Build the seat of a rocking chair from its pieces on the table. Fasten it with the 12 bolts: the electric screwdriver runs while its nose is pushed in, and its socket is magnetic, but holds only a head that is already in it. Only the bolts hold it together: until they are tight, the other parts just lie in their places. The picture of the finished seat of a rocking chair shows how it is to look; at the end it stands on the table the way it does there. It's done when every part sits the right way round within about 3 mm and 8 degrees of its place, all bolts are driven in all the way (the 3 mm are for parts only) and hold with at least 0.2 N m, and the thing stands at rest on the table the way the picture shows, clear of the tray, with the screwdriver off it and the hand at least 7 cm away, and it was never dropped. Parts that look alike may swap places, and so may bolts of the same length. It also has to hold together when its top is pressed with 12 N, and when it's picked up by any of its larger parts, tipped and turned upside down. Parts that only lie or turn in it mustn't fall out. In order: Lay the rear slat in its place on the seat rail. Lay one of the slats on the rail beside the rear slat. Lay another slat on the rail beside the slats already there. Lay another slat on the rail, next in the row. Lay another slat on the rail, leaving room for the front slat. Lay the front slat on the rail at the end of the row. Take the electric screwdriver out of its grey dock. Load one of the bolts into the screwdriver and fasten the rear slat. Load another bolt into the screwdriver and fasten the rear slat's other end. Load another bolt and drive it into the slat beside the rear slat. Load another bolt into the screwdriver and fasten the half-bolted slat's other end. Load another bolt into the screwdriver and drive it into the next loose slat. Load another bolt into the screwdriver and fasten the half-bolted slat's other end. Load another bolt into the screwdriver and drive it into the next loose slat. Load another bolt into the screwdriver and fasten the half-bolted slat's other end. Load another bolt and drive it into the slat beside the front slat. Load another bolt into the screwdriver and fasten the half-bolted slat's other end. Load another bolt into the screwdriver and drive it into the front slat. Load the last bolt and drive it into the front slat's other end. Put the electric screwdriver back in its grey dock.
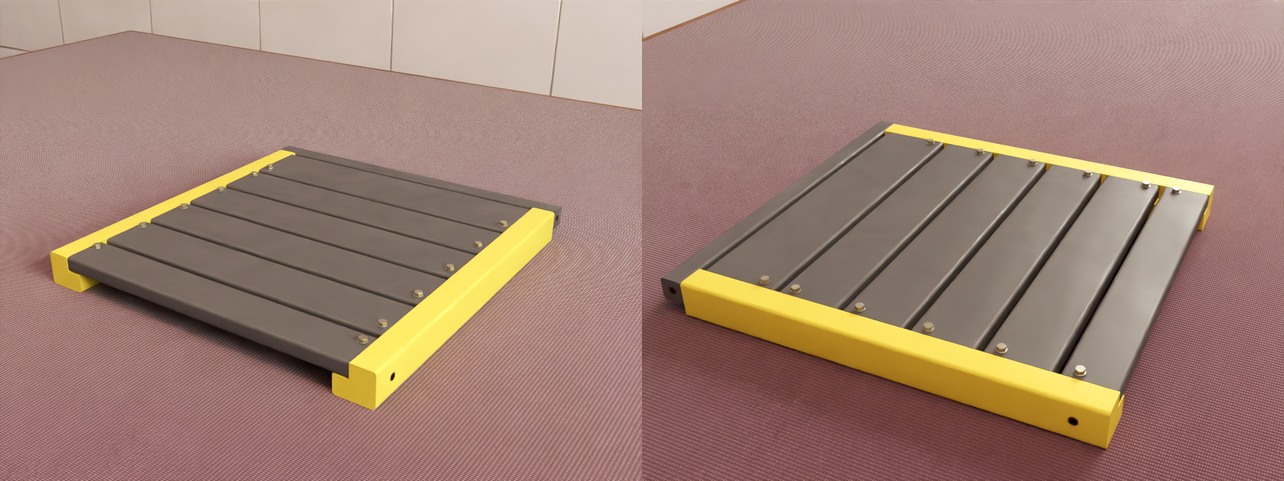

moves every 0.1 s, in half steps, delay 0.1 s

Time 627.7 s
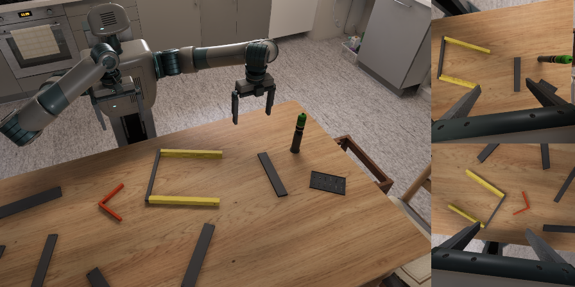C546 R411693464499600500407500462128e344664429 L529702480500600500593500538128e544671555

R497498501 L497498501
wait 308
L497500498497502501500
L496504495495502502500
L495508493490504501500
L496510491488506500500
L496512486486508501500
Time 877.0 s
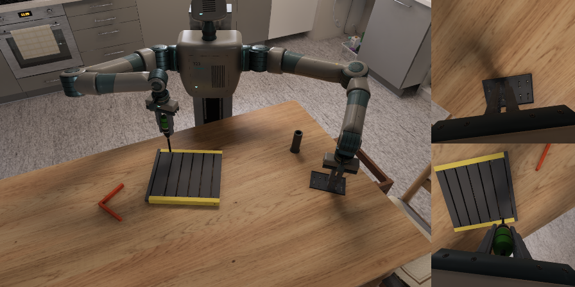C546 R439740502500600500407500537037e355680511 L616777454500600500404500528010e639690534

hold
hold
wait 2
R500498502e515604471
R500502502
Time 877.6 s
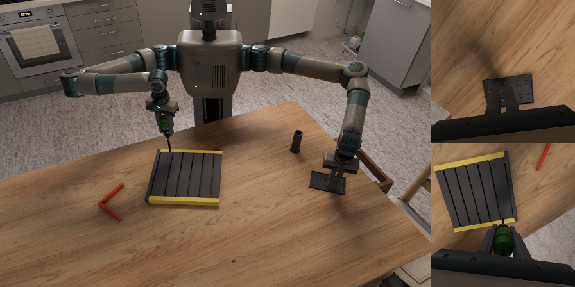C546 R439741502500600500407500537037e356683510 L616777454500600500404500528010e639690534

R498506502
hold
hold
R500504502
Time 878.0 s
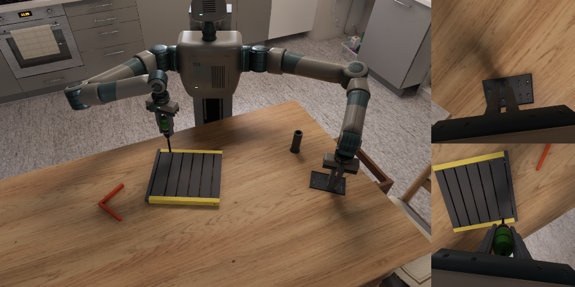C546 R439741502500600500407500537037e357693507 L616777454500600500404500528010e639690534

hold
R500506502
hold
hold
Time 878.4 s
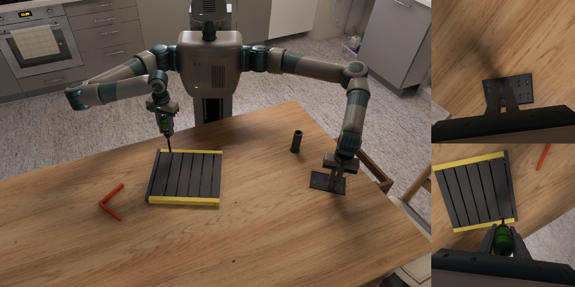C546 R440742502500600500407500537037e357693507 L616777454500600500404500528010e639690534

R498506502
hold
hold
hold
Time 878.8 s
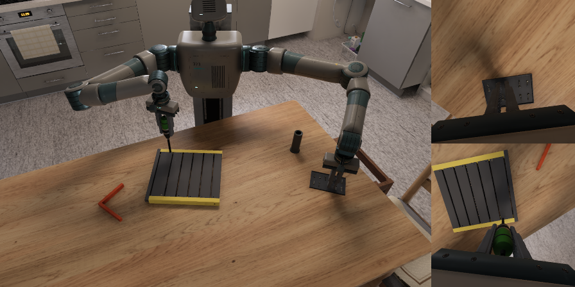C546 R439742502500600500407500537037e357694507 L617777454500600500404500528010e639690534

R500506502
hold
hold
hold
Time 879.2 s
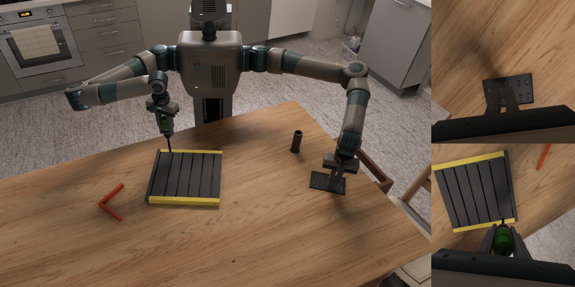C546 R440742502500600500407500537037e357694507 L617777454500600500404500528010e639690534

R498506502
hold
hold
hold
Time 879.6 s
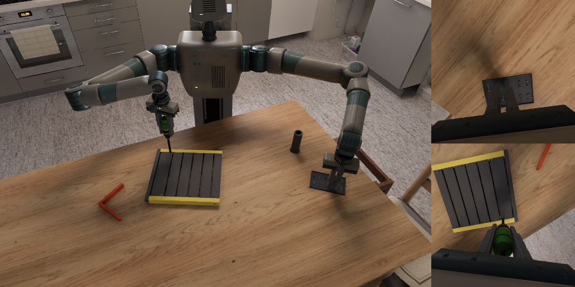C546 R439742502500600500407500537037e357694507 L617777454500600500404500528010e639690534

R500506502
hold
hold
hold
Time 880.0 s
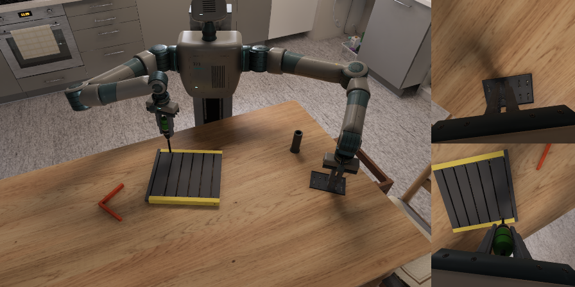C546 R440742502500600500407500537037e357694507 L616777454500600500404500528010e639690534

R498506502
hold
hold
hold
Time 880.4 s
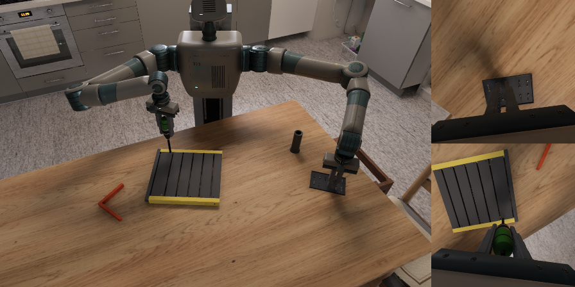C546 R439743502500600500407500537037e357694507 L617777454500600500404500528010e639690534

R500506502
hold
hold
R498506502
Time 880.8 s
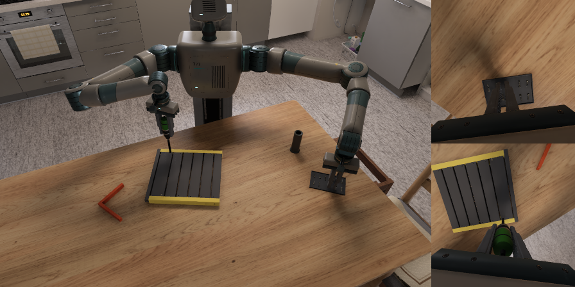C546 R440743502500600500407500537037e357694507 L616777454500600500404500528010e639690534

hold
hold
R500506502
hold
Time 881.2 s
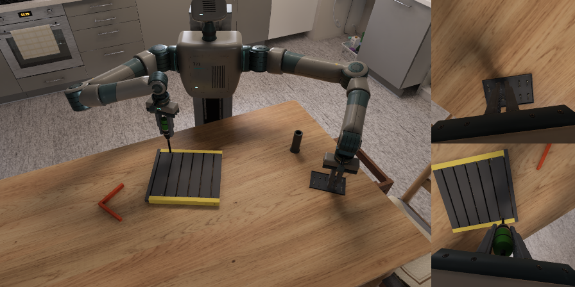C546 R439743502500600500407500537037e357694507 L616777454500600500404500528010e639690534

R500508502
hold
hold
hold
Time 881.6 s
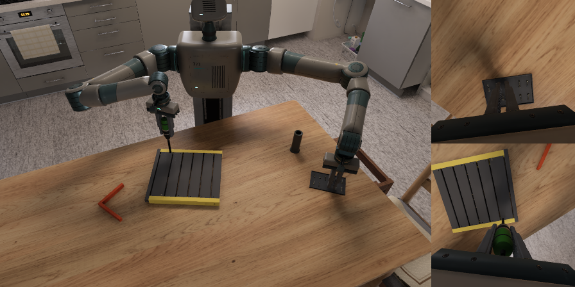C546 R440743502500600500407500537037e357694507 L617777454500600500404500528010e639690534

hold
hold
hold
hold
